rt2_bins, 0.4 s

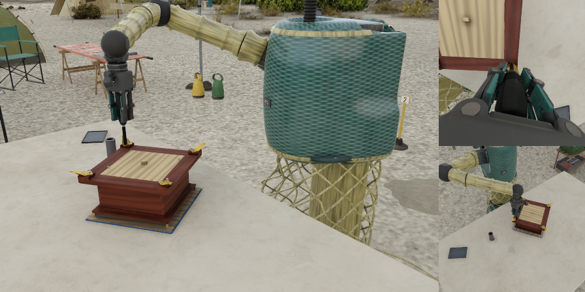R 720 -10 259, 1 1 -100, 68 -73 0, 30. Base. Camera 788 1322 661, -27 -89 -37, -96 30 -1

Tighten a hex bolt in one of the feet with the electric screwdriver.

0 128 128 128 128 128 128 255 128 128 128
